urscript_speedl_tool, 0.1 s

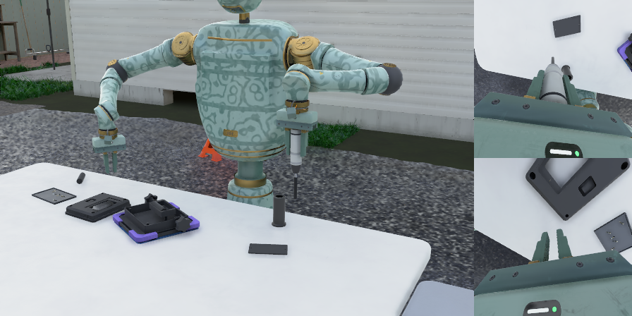R -466 628 1936, 0 100 0, -91 0 -42, 16. L 171 458 1569, 0 100 0, -87 0 50, 34. Base. Camera 742, 0 29 96, 100 1 0

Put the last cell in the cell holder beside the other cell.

speedl(in_tool([-0.221, 0.028, 0.010, 0.00, 0.01, -1.02]), a=5) # right
rq_move(212) # right
speedl(in_tool([0.000, 0.000, 0.000, 0.00, 0.00, 0.00]), a=5) # left
rq_move(255) # left
set_base([0.000, 0.000, 0.00])
